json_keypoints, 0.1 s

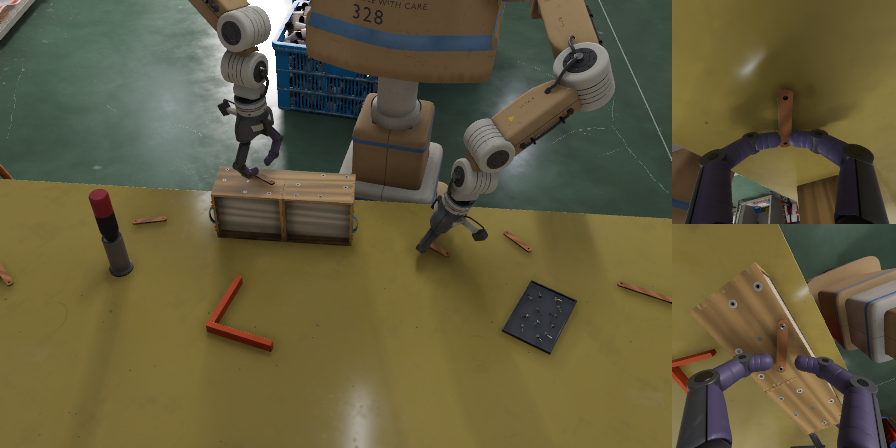R 401 -212 904, 1 7 -100, -92 40 2, 22, tips 0 -20 130, 0 19 131. L 391 144 769, -11 -28 -95, 93 -38 0, 7, tips 0 13 130, 0 -11 129. Base. Camera 1387 184 1781, -69 -17 -70, -25 97 1
{"right": {"points": [400.5, -220.3, 1023.2, 420.4, -220.1, 903.1, 382.1, -203.3, 904.0], "thumb": [0.0, -19.6, 130.0], "index": [0.0, 18.8, 130.6]}, "left": {"points": [404.3, 178.5, 883.0, 403.5, 139.2, 768.8, 378.3, 149.5, 768.7], "thumb": [0.0, 13.1, 129.6], "index": [0.0, -10.7, 128.7]}, "base": [0.0, 0.0, 0.000]}

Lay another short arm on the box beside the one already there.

{"right": {"points": [399.5, -222.2, 1029.1, 420.3, -210.8, 909.5, 380.5, -194.4, 912.0], "thumb": [0.0, -20.0, 130.0], "index": [0.0, 19.8, 130.6]}, "left": {"points": [405.5, 179.9, 897.9, 400.8, 138.2, 785.1, 382.2, 145.5, 784.9], "thumb": [0.0, 8.4, 127.4], "index": [0.0, -4.3, 125.7]}, "base": [-0.1, 0.2, 0.000]}
